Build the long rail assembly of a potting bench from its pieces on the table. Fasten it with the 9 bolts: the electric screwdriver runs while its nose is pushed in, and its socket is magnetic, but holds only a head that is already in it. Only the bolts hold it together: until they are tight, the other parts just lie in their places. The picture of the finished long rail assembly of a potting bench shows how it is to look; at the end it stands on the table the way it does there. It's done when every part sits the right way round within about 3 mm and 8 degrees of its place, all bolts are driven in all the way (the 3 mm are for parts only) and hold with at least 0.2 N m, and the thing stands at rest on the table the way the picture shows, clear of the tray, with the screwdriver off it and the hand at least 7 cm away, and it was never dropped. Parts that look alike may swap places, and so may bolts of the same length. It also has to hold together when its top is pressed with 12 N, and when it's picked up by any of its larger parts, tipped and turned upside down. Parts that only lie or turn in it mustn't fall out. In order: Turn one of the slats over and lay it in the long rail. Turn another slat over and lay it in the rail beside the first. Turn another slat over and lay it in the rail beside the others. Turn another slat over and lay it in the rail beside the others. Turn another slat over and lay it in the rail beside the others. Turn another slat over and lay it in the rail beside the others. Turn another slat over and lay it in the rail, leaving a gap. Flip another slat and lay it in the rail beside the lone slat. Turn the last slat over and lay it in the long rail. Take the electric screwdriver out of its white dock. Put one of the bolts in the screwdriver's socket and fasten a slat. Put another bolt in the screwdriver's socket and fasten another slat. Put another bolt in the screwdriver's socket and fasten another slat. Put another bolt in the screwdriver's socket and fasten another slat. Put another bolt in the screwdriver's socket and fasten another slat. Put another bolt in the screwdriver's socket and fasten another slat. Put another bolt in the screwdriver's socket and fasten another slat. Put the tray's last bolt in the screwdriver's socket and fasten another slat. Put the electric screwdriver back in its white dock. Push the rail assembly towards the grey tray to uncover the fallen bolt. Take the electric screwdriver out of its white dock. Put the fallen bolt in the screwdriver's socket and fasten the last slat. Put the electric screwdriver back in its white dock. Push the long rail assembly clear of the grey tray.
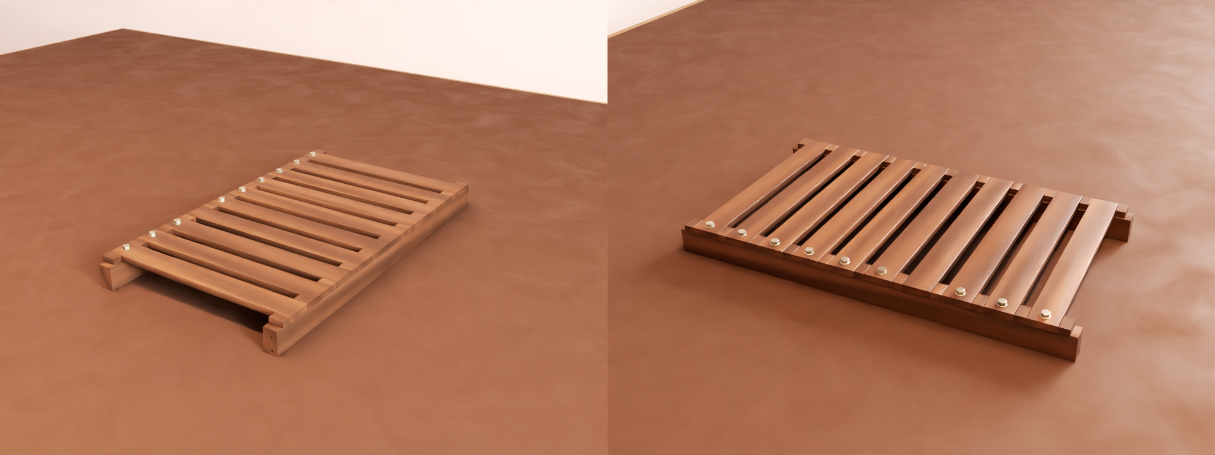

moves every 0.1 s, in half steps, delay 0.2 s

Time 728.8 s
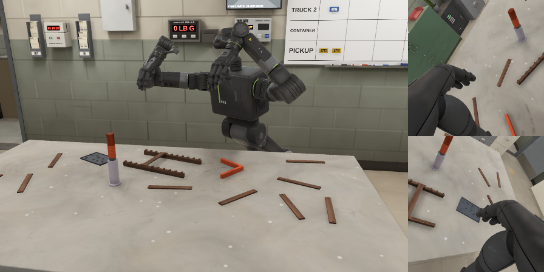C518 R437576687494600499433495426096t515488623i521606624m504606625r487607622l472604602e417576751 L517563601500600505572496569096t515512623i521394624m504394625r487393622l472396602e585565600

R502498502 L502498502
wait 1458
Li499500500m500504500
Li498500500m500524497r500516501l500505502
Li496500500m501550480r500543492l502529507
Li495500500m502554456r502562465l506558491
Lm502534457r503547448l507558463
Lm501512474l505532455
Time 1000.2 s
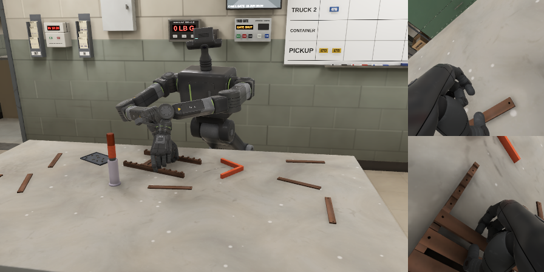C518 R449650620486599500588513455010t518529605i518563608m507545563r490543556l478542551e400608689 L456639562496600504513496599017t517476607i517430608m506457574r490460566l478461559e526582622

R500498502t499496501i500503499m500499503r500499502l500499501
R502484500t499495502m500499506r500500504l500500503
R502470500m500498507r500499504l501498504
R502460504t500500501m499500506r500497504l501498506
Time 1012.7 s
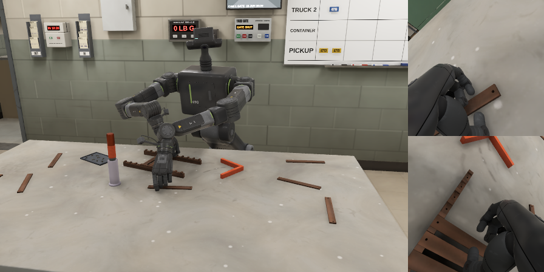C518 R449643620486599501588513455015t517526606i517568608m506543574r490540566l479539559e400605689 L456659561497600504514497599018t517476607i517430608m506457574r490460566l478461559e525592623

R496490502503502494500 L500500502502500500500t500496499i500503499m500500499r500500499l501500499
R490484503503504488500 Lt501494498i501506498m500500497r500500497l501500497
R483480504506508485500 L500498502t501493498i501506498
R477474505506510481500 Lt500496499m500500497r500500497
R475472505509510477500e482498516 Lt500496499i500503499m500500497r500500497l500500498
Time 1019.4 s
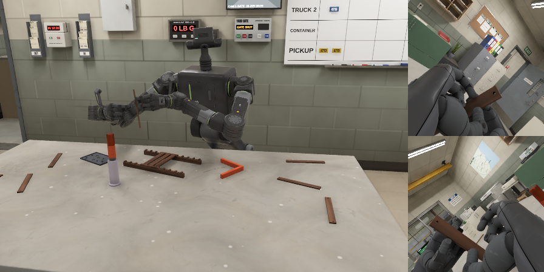C518 R417594636600496494494474404018t517523606i517570608m506544574r490540566l479539559e386627726 L418585633400501496497531595008t518469606i518437607m506455563r490457556l478458551e531613627

R530496502503492490500
R530496503503494494500
R528494503
R520494502
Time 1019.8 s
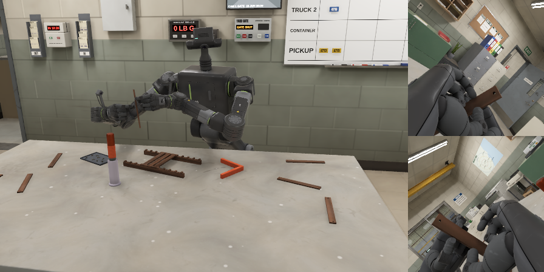C518 R422593636599490499497477403018t517523606i517570608m506544574r490540566l479539559e388628724 L418585633400501496497531595008t518469606i518437607m506455563r490457556l478458551e531613627

R514496502
R508498501
hold
hold
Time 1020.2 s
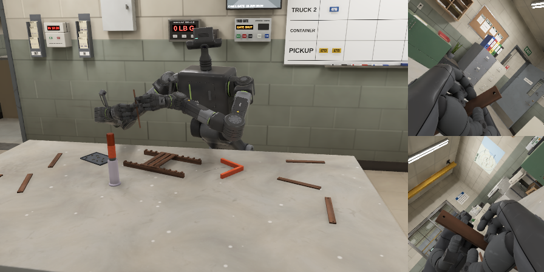C518 R426593637599489500498477403018t517523606i517570608m506544574r490540566l479539559e388629724 L418585633400501496497531595008t518469606i518437607m506455563r490457556l478458551e531613627

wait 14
Rt500502500i500498500
Rt501505500i501495500
hold
Ri500495500
Rt500502500i500495500
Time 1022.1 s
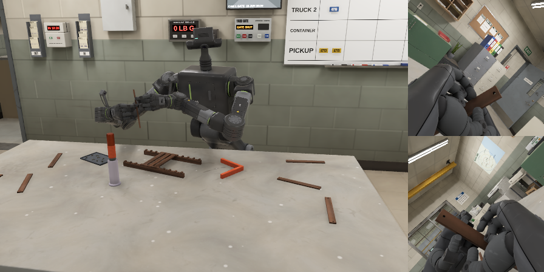C518 R426593637599489500498477403014t517526607i518567608m506544574r490540566l479539559e388629724 L418585633400501496497531595008t518469606i518437607m506455563r490457556l478458551e531613627

Ri500495500
Rt500502500i500500499
Rt500503500i500501500
Rt500500499i500497499
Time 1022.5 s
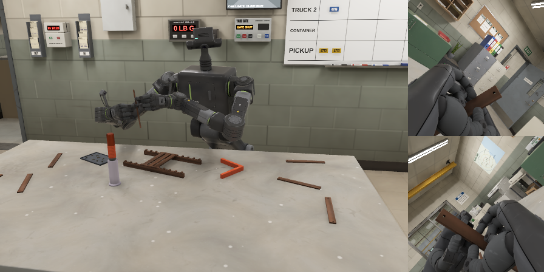C518 R426593637599489500498477403009t517529607i518563608m506543574r490540566l479539559e388629724 L418585633400501496497531595008t518469607i518437607m506455563r490457556l478458551e531613627

Rt500502498i501494498m500500498r500500498l500500498
Rt500503498i501492497m500500497r500500497l501500497
Rm500500497
Rt501504499m500500497r500500497l501501497
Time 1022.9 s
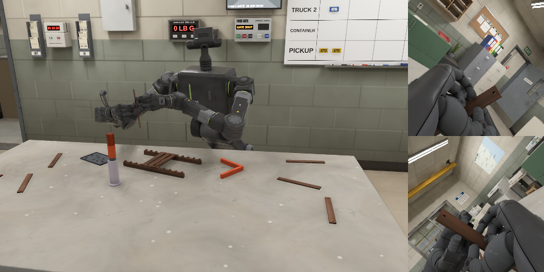C518 R426593637599489500498477403008t517530606i518562608m506543573r490540565l478539558e388629724 L418585633400501496497531595008t518469607i518437607m506455563r490457556l478458551e531613627

Rm500500497r500500497
Rm500500497l500500498
Rt500504498m500500497r500500497l500500498
Rm500500497l500500498
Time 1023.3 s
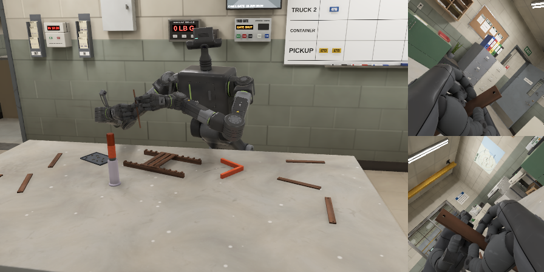C518 R426593637599489500498477403007t518531606i518562608m506544569r490540561l479540555e388629724 L418585633400501496497531595008t518469607i518437607m506455563r490457556l478458551e531613627

Rm500500497r500501497l500501498
Rm500500497l500501498
Rm500501498
Rr500501499l500501499
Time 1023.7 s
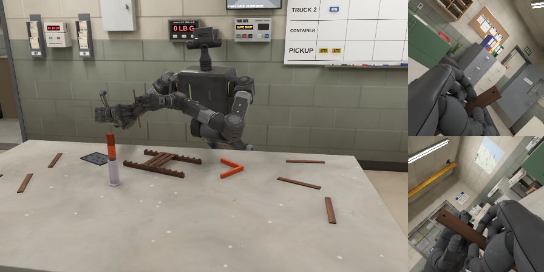C518 R426593637599489500498477403007t518531606i518562608m506544565r490541558l479540553e388629724 L418585633400501496497531595008t518469607i518437607m506455563r490457556l478458551e531613627

Rm500501499
Rr500501499
Rr499501499
hold
Rr500501499
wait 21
Lt499493497
hold
hold
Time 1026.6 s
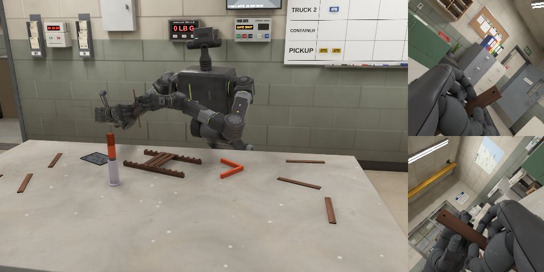C518 R426593637599489500498477403007t518531606i518562608m506545563r490543556l478542551e388629724 L418585633400501496497531595008t518469607i518437607m506455563r490457556l478458551e531613627

hold
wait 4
L502498500498500500500
hold
Ri501493497
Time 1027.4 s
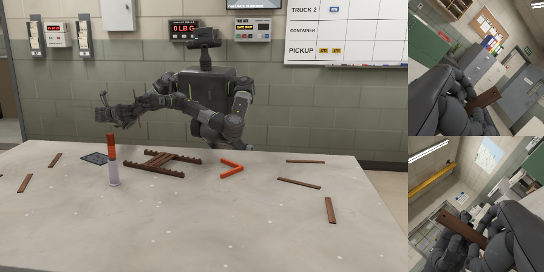C518 R426593637599489500498477403007t518531606i518562608m506545563r490543556l478542551e388629724 L418585633400501496497531595008t518469607i518437607m506455563r490457556l478458551e531613627

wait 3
Lt500495498i501504498
Lt500499500i500501500
Lt500501500i500499500
Lt500502500i500498500
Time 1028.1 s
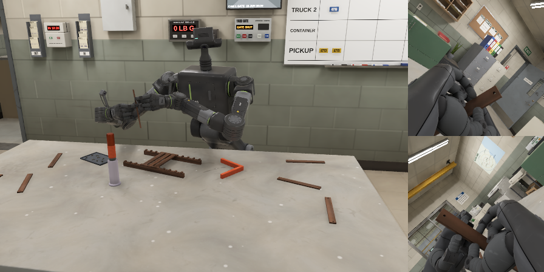C518 R426593637599489500498477403007t518531606i518562608m506545563r490543556l478542551e388629724 L418585633400501496497531595008t518469607i518437607m506455563r490457556l478458551e531613627

Lt500503500i500497500
L504496502t500504500i500497500m500500501r500500501
Lt499506501i499495500m500501505r500503503l500501501
Rt499503498 Lt499504500m500501506r500502506l501502505
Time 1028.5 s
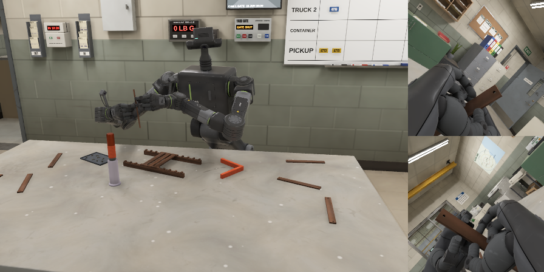C518 R426593637599489500498477403007t518531606i518562608m506545563r490543556l478542551e388629724 L418585633400501496497532595011t518471607i518435607m506455563r490457556l478458551e531613627

Li499497500m500500506r500501504l500502504
Lt500501499m500500506r500500503l501501506
R502498500 L508498501m500501505r500500502l500501504
R496498500 L524498503l500501504
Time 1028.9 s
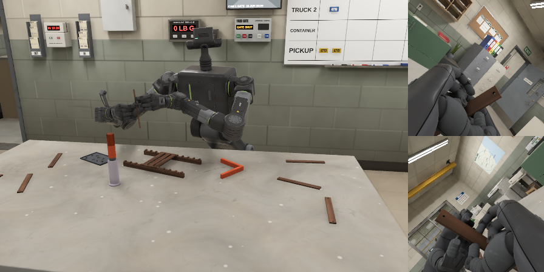C518 R426593637599489500498477403007t517531606i518562608m506545563r490543556l478542551e388629724 L418585633400501496497532595018t517476607i517431607m506456569r490459561l478460555e531613627

R492498499 L540498505m500500502r500500502l500500502
R490498501 L548498504r500500502
R490500503498500502500 L544500501500502500500r500500502
R490504503497498508500 L535506492499504494500r500500502e542490489
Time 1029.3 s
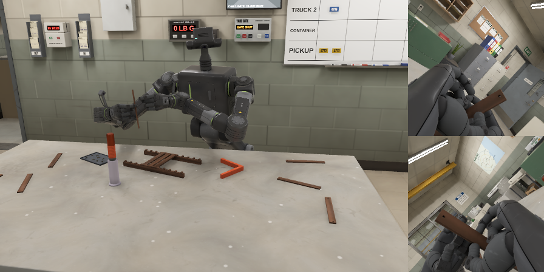C518 R424593637599489500498477403007t517531606i518562608m506545563r490543556l478542551e388629724 L423585633400501496497531595018t517476606i517430607m506456574r490460563l478461559e534614627

R488510503496494516500 L531512477496504485500
R484516502495490526500t500503499 L535520460493508477500
R477520503492490533500 L542528449493510473500e589456482
R477524505490488537500 L547532445492512469500
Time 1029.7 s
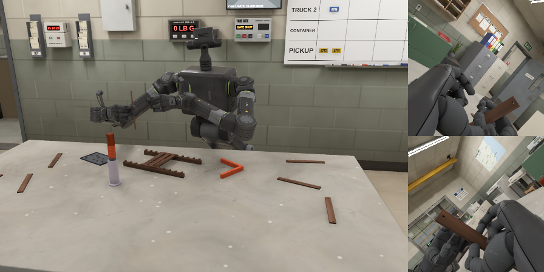C518 R421595637600496503502475403007t517531606i518562608m506545563r490543556l478542551e388627723 L430588630400508499502533594018t517476606i517430607m506456574r490460566l479461560e544613624

R479524506490488537500 L548534447492512469500
R477524503492488537500 L547536445492512467500
R477524503492488537500 L547534445492512467500e574442501
R477524503490488537500 L546532447490512467500
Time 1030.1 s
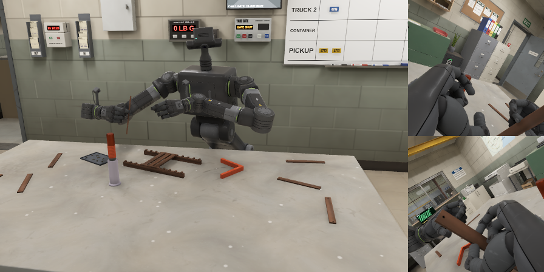C518 R414602638597522510517471406007t517531607i518562608m506545563r490543556l478542551e385620718 L440597619405530506517537591018t517476606i517430607m506456574r490460566l479461560e562604622

R477524505490488537500t500504498 L548532449490512467500
R479524506492488537500 L548532447492512467500e549438508
R479524506492488537500 L548534447492510469500
R479524506490488537500 L549534445492510469500
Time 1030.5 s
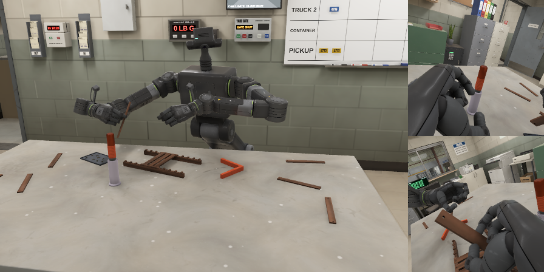C518 R407608638587547516532471410007t517531607i518562608m506545563r490543556l478542551e384613714 L451605608415552511534536587018t517476606i517430607m506456574r490460566l479461560e576592623

R479524508490488535500 L546534447492512467500e521434509
R479524508492488537500e495470493 L545532445490512467500
R479526508492488537500 L543532447490512467500
R481526508490488537500 L542534449492512467500
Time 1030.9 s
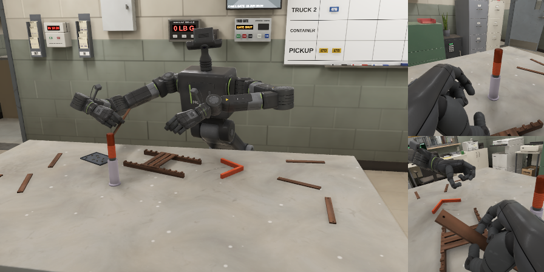C518 R401614638570569519547476415007t517531607i518562608m506545563r490543556l478542551e382608711 L462614596431571514549532581018t517476606i517430607m506456574r490460566l479461560e584580625

R481530508490488535500 L544536449492512467500
R481524506490488535500 L544534449490510467500
R481524506492488537500 L546534449490510467500
R483526508492490537500 L546536451492512467500
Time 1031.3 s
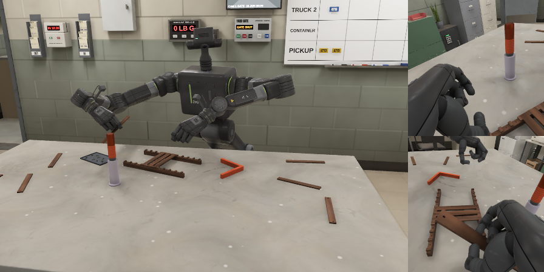C518 R395620639548586519559484421007t517531607i518562608m506545563r490543556l478542551e381604711 L473622585450586514562524575018t517476606i517430607m506456574r490460566l479461560e583567626

R483528508490490537500t501504498 L544538449492512467500
R481530508490488535500 L540540450490512467500
R481530508492488537500 L538540448490512467500
R483528508492488535500 L538538450490512469500
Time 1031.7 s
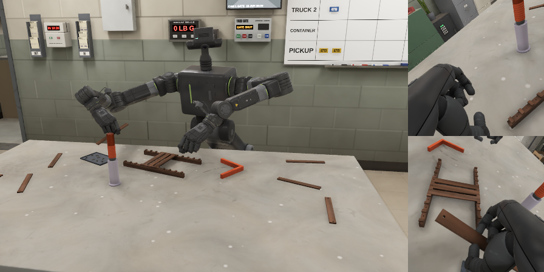C518 R389625640521596515568496427007t518531607i518562608m506545563r490543556l478542551e380602714 L484630573473596512572512568018t517476606i517430607m506456574r490460566l479461560e580565625

R483526508490488533500 L538532454491510471500e469508488
R487520507493490527500e494498513 L532524464493508477500
R491514505496494518500 L523516477496506483500
R496502502497498508500i501494498
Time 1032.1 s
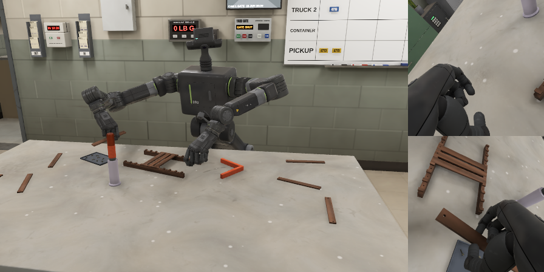C518 R384630640496599510574509433007t518531607i518562608m506545563r490543556l478542551e378603717 L493638562495600507579499562018t517476606i517430607m506456574r490460566l479461560e574568623

L504502500498500498500
hold
Ri501494497
hold
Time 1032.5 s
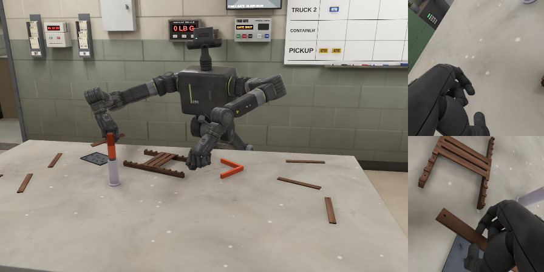C518 R383632640490599508574513434007t518531607i518562608m506545563r490543556l478542551e378602718 L495639560500600506580496560018t517476606i517430607m506456574r490460566l479461560e572568622

hold
B496506507
B489518521
R508494503500500502500 B481531536
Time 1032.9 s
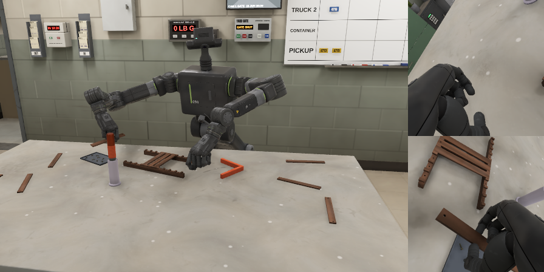C518 R383632640491599508574513434007t518531607i518562608m506545563r490543556l478542551e378602718 L495639560500600506579496561018t517476606i517430607m506456574r490460566l479461560e572568622

B475541548
B471546554
B470547555
Rt499504497 B471545553
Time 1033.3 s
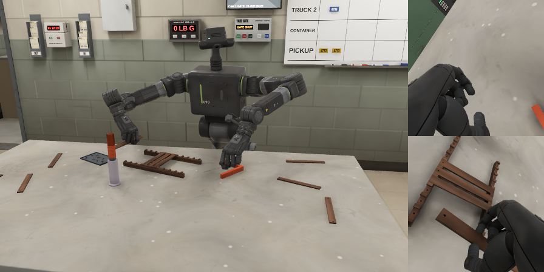C518 R412631628489599507581513443007t518531607i518562608m506545563r490543556l478542551e394602708 L533639561499600506572497569018t517476606i517430607m506456574r490460566l479461560e598568631

B475538546
L496498502 B483528533
B491515517
Rt500503498
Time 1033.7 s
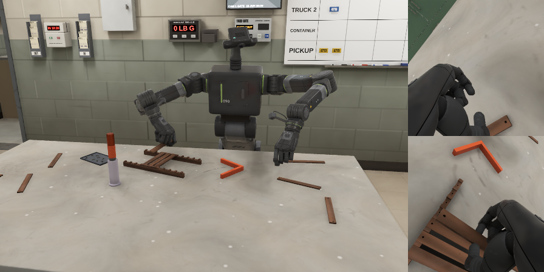C518 R451631619488599506589513456007t517531606i518562608m506545563r490543556l478542551e422602694 L580639571498600505561497579018t517476606i517430607m506456574r490460566l479461560e635568649

hold
hold
hold
hold
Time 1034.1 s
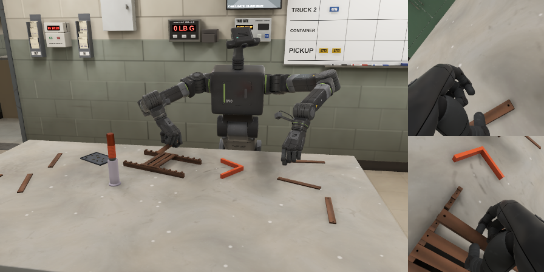C518 R453632618489599506589513457007t517531606i518562608m506545563r490543556l478542551e428602691 L583639572499600506560496580018t517476606i517430607m506456574r490460566l479461560e641568653

hold
hold
hold
hold
